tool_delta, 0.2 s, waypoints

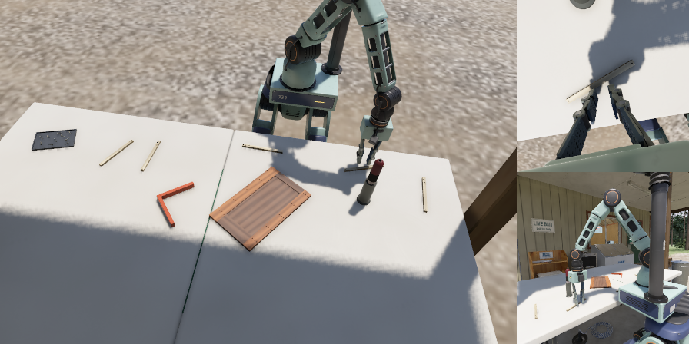R 449 999 969, 0 100 0, -100 0 9, 24. Base. Camera 1035, 4 75 66, 100 -5 0

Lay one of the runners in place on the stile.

R505499499500500537500 B500500500
